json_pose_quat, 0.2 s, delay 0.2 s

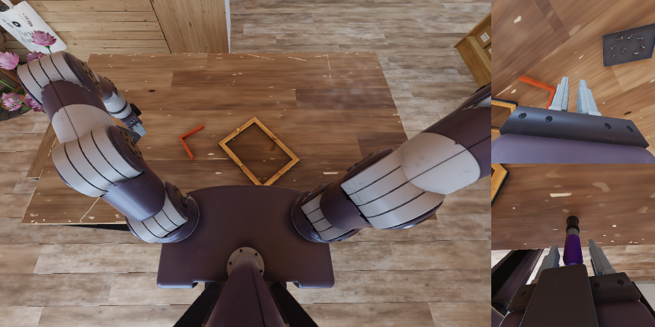R 197 -423 196, -1 0 -100, 15 -99 0, 58. L 419 427 152, 0 -1 -100, 70 72 0, 20. Base. Head 0 68. Camera -1 0 827, 37 0 -93, 0 -100 0
{"right": {"position": [0.197, -0.423, 0.196], "rotation": [0.001, -0.997, -0.078, 0.006], "gripper": 0.058}, "left": {"position": [0.419, 0.427, 0.152], "rotation": [0.002, 0.376, 0.927, -0.003], "gripper": 0.020}, "base": [0.000, 0.000, 0.000], "head": [-0.001, 1.185]}

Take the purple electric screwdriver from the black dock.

{"right": {"position": [0.198, -0.424, 0.166], "rotation": [-0.003, -0.997, -0.077, 0.005], "gripper": 0.042}}
